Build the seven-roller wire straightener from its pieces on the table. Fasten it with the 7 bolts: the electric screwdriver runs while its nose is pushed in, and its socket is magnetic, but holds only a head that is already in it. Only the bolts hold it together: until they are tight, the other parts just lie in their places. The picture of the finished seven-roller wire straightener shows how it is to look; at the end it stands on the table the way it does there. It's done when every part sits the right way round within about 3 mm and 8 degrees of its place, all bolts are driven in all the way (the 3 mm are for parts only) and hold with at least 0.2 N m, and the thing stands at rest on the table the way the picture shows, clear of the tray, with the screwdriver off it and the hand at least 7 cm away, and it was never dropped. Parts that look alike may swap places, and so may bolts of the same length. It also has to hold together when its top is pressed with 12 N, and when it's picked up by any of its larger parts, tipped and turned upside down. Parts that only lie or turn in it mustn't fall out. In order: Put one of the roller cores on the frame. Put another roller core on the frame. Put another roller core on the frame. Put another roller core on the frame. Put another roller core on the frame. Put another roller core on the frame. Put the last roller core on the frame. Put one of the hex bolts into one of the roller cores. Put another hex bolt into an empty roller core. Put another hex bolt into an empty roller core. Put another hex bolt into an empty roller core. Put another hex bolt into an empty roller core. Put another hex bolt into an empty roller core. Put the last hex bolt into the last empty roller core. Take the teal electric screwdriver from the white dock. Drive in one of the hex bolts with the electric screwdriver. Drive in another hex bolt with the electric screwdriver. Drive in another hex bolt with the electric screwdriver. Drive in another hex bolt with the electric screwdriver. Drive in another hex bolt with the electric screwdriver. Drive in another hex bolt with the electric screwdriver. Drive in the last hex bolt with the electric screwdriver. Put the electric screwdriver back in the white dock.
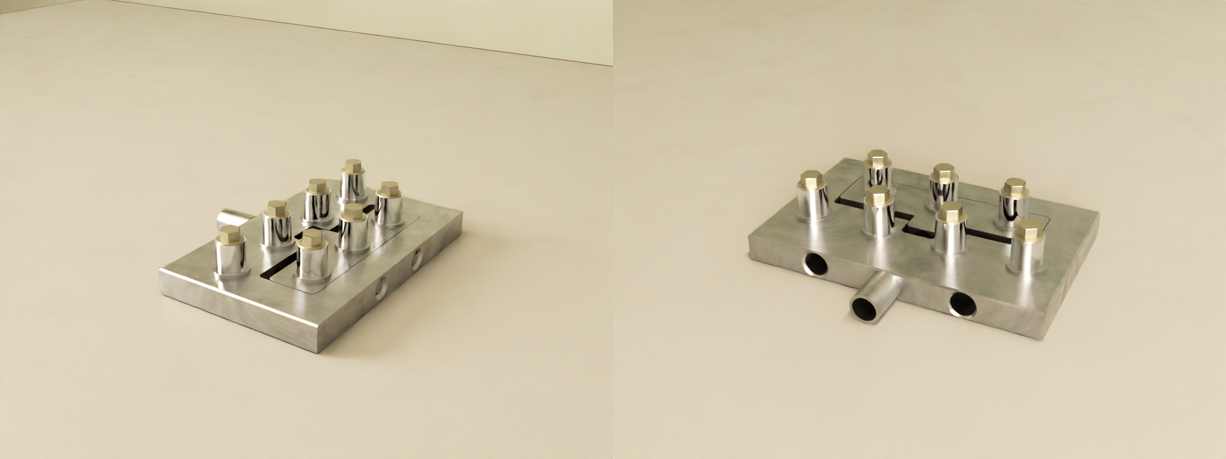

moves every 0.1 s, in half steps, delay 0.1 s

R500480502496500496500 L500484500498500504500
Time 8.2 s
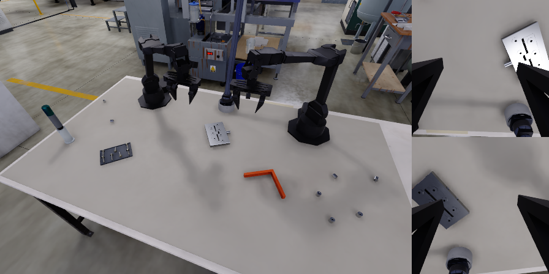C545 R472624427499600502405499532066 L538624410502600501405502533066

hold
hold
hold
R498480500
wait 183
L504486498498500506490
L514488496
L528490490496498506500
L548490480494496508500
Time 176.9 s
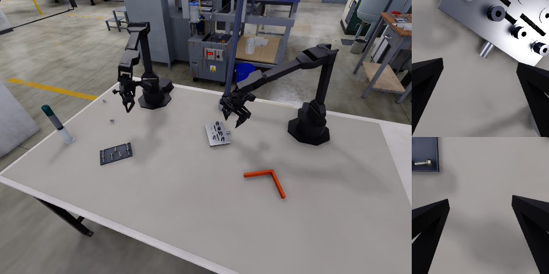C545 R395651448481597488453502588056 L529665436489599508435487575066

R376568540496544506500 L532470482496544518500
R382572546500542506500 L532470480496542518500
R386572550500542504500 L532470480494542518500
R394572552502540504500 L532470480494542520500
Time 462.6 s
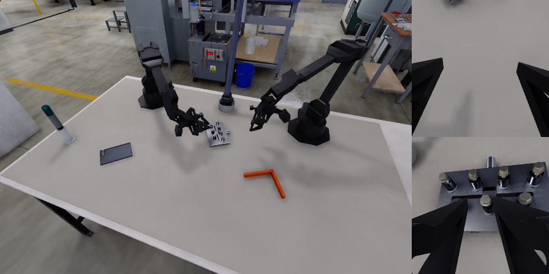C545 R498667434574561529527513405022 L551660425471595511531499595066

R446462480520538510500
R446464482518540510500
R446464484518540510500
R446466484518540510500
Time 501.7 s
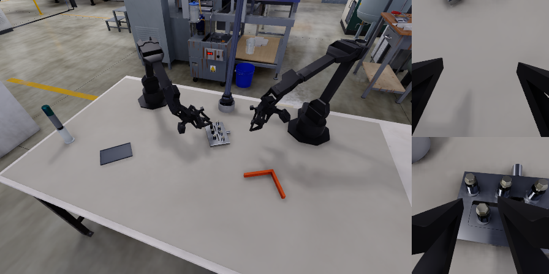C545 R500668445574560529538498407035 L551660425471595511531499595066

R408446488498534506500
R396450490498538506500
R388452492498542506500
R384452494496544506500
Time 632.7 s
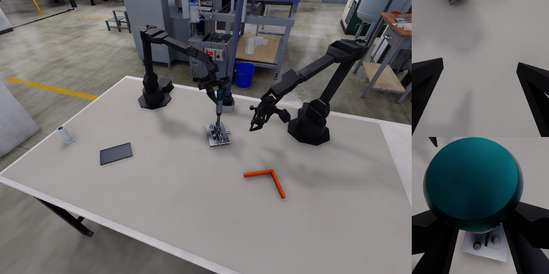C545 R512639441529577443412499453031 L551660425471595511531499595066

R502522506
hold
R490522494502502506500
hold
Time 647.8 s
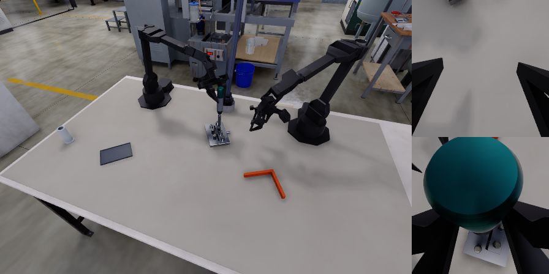C545 R513636442536574444416500446031 L551660425471595511531499595066

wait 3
R504474494
R508474494496502494500
hold
R508472492496502492500
R510470492
R510472492
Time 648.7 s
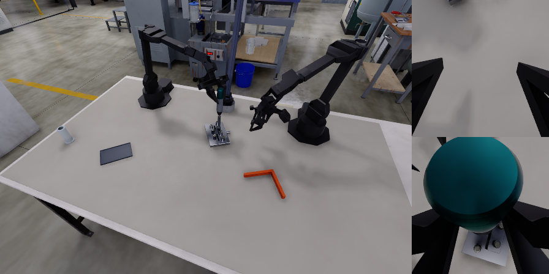C545 R513637441535575444415500447031 L551660425471595511531499595066

R510474492496500494500
R510476494
R508480494496500496500
R506482496496500496500
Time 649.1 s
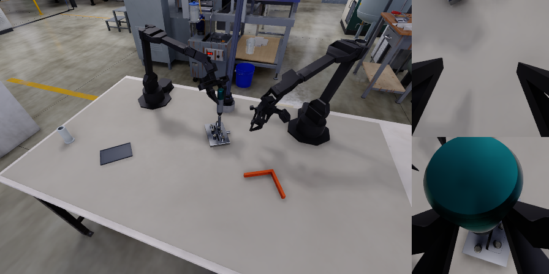C545 R513638441535575444415500447031 L551660425471595511531499595066

R506484496
R506484498498500496500
hold
hold
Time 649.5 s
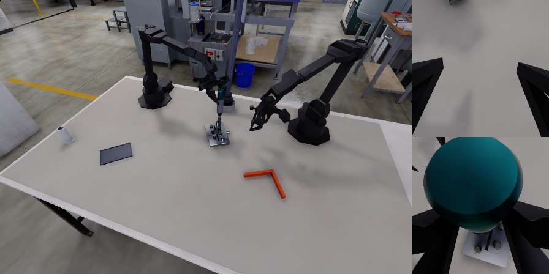C545 R513638441535575444415499447031 L551660425471595511531499595066

hold
R504484498
R502492498500500498500
R500502500
R500506504502500500500
R500510508
R498512510
R496514512502500502500
R496516514
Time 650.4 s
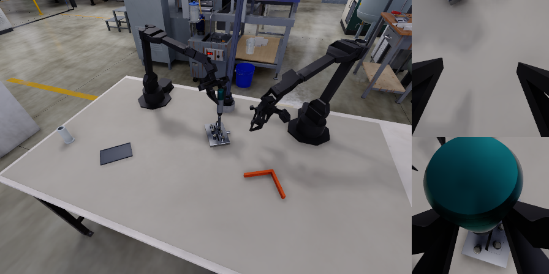C545 R513639441535575444415499447031 L551660425471595511531499595066

R498516512504500504500
R498514508
R500516506
hold
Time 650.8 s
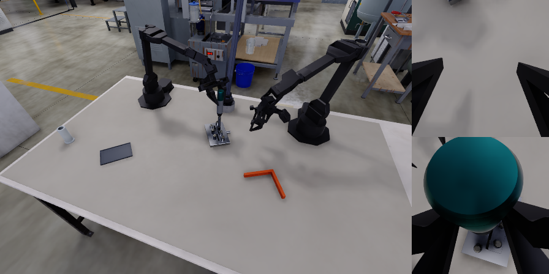C545 R513640442535575444415499447031 L551660425471595511531499595066

R500514506502500502500
hold
hold
R500512506
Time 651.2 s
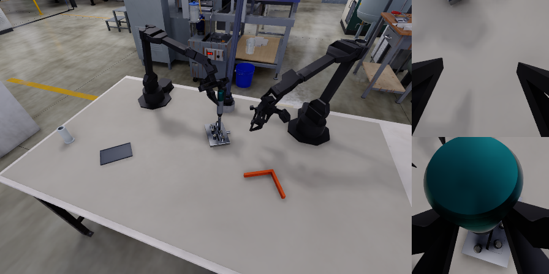C545 R513640442535575444415499447031 L551660425471595511531499595066

R500514506
hold
R500514506
hold
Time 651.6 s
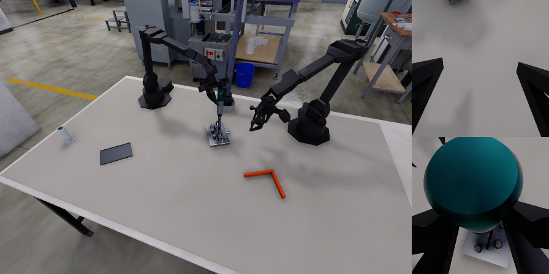C545 R513641442535575444415499447031 L551660425471595511531499595066

R498514506
hold
R498514506
R498514506504502502500
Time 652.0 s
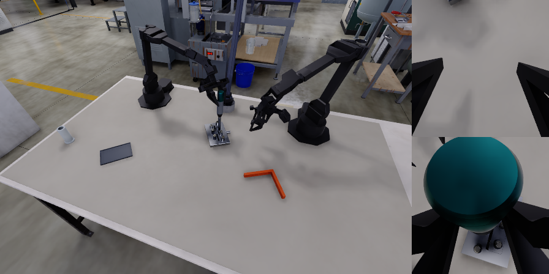C545 R513641442535575444415499447031 L551660425471595511531499595066

hold
R498514506
R498516506
R498516506504500504500
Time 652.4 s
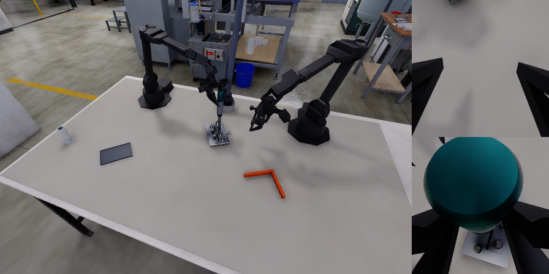C545 R513641442535575444415499447031 L551660425471595511531499595066

hold
R498516506
hold
R496516506
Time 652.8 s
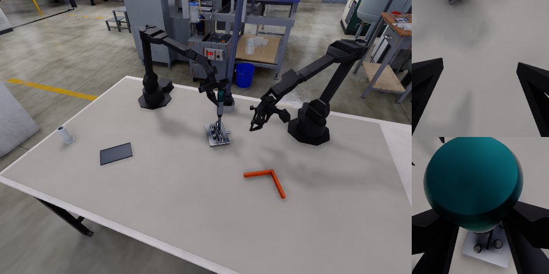C545 R513641442535575444416499446031 L551660425471595511531499595066

R496518506
hold
R496520506
hold
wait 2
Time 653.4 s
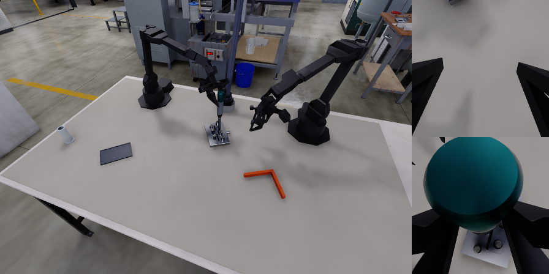C545 R513642442535575444416499446031 L551660425471595511531499595066

hold
hold
R498518506
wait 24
R500506504502502500500
R504464502496500494500
R508430500492498488500
R510420498492498486500
R508418496
R500412490490500484500
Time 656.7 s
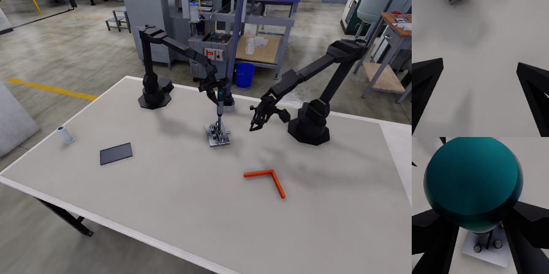C545 R513640442535575444416499446031 L551660425471595511531499595066

R494408486
R484408480
R476414474
R468426472
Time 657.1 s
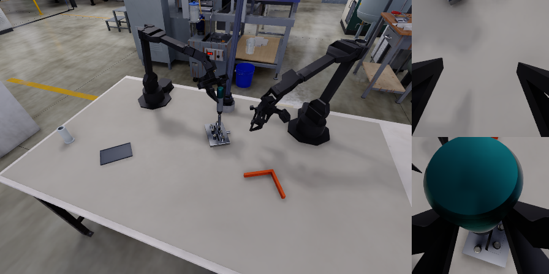C545 R512635441536574443416500446031 L551660425471595511531499595066

R464438474
R466446476
R466456480
R472462482494500492500
